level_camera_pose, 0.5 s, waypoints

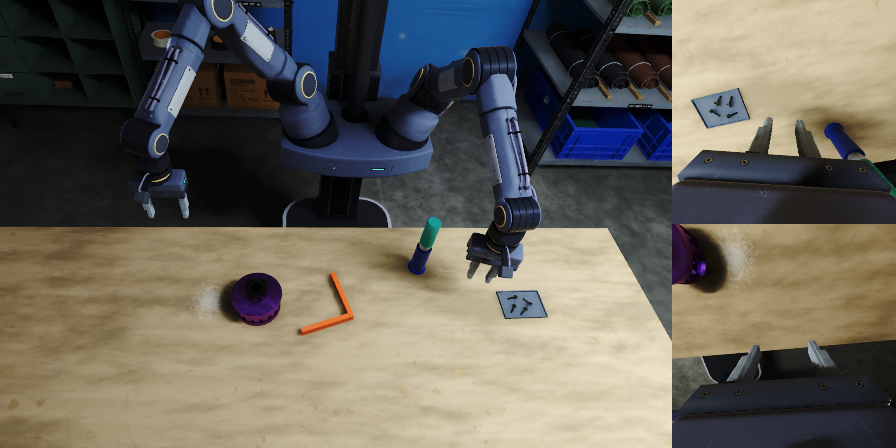R -330 833 695, 0 100 0, -100 0 -5, 68. L 414 868 580, 0 100 1, -97 0 24, 32. Base. Camera 987, 6 77 63, 100 -8 0
R417708424500600500400500495068 L604717395500600501403500524032 B500500500

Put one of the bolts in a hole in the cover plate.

R411709423500600500400500495068 L627722397501600500445500583032
